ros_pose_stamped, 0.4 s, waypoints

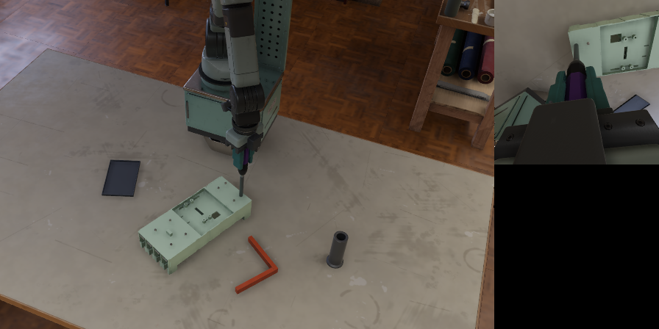R 299 152 220, -1 -1 -100, 92 -40 0, 27. Camera 1345 531 1347, -66 -23 -72, -37 93 4
pose: {position: {x: 0.2991, y: 0.1517, z: 0.2196}, orientation: {x: 0.836, y: 0.549, z: -0.005, w: 0.003}}
gripper: {position: 0.0268}

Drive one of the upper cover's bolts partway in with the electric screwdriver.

pose: {position: {x: 0.2987, y: 0.1505, z: 0.2267}, orientation: {x: 0.823, y: 0.569, z: -0.001, w: 0.002}}
gripper: {position: 0.0000}
